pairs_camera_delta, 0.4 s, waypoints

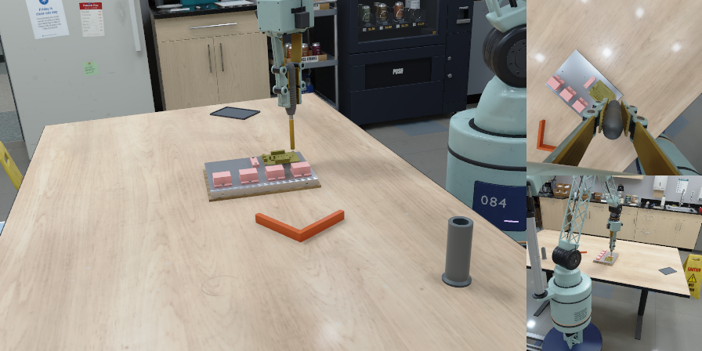R 66 -200 1448, 6 93 36, 69 -30 65, 31. Base. Camera 550, -6 -92 -38

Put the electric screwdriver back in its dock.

position x=+1 y=-10 z=-6 grip=-30 | base forward=-1 left=+0 turn_left=+0.0
